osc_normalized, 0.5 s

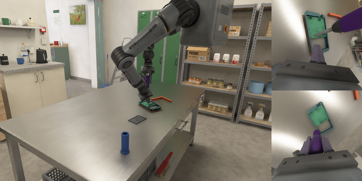R 404 -25 226, -1 -1 -100, -61 -80 1, 34. L 361 12 87, 18 -65 -74, -55 -69 47, 0. Base. Camera -387 1042 561, 62 -73 -29, -76 -65 3

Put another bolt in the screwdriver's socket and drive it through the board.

[0.003, 0.007, -0.076, 0.000, 0.000, 0.000, 0.49, 0.022, -0.083, -0.195, 0.000, 0.000, 0.000, 1.00, 0.000, 0.000, 0.000]
